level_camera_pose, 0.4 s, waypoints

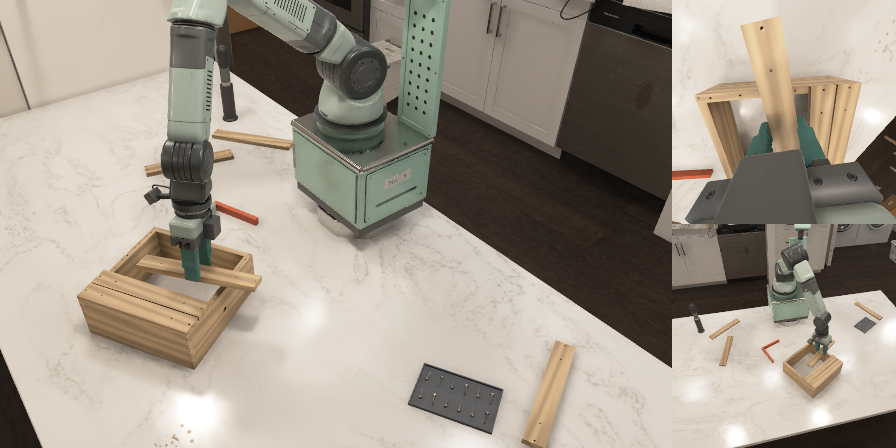R -262 779 850, -4 99 -13, -25 -14 -96, 37. Camera 913, 0 62 78, 100 0 0
R434695463496599487475486404037

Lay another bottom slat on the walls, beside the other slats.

R417697464494599485463484408000
